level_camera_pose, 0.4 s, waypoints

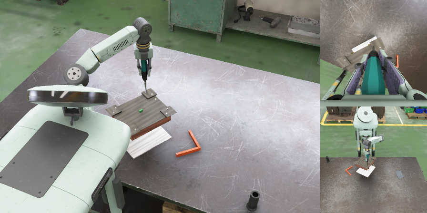R -91 1107 1417, 0 100 -1, 99 0 14, 27. Base. Camera 1448, -1 69 73, 100 1 0
R477777604500600499599500514027 B500500500

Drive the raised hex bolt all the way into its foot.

R477777604500600499599500514000
